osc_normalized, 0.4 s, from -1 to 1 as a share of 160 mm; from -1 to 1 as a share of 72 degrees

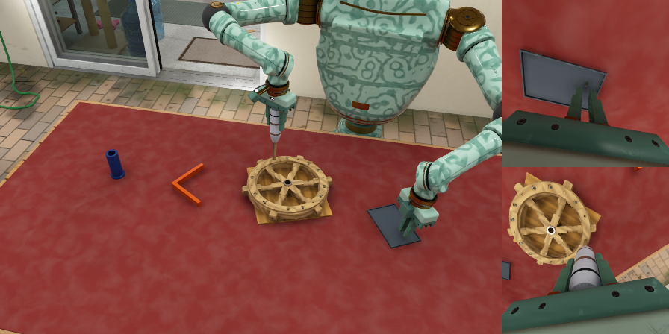R 419 -216 191, 0 0 -100, -31 -95 0, 37. L 550 234 31, 6 -8 -100, 76 65 0, 12. Base. Camera 1419 131 985, -67 -29 -68, -39 92 -1

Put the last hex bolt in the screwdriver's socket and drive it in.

[-0.002, -0.003, 0.030, 0.000, 0.001, 0.004, 0.51, -0.001, 0.001, -0.070, -0.004, 0.002, 0.000, 0.77, 0.000, 0.000, 0.000]
